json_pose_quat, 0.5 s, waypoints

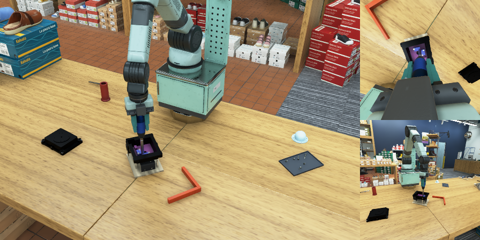R 437 19 195, 1 0 -100, 71 -71 0, 33. Camera 1320 670 973, -72 -40 -57, -48 88 0
{"arm": {"position": [0.437, 0.019, 0.195], "rotation": [0.000, 0.924, 0.382, 0.005], "gripper": 0.033}}

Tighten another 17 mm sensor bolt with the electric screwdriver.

{"arm": {"position": [0.431, 0.035, 0.242], "rotation": [-0.002, 0.927, 0.375, 0.000], "gripper": 0.001}}
